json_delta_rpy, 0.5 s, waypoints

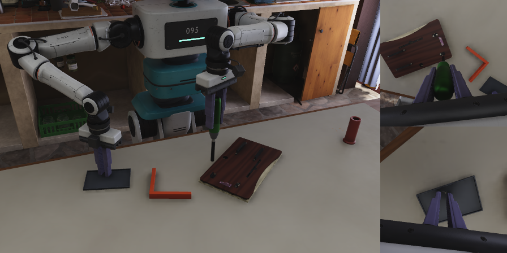R 299 -385 21, 0 0 -100, 72 69 0, 15. L 457 -64 227, 0 0 -100, 34 -94 0, 32. Base. Camera 1269 -531 774, -77 37 -52, 42 91 2

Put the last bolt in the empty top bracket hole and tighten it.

{"right": {"position": {"x": -0.8, "y": 0.3, "z": -5.8}}, "left": {"position": {"x": -0.2, "y": 0.0, "z": 1.1}, "grip": 0.00}, "base": {"forward": 0.0, "left": 0.1, "turn_left": 0.0}}
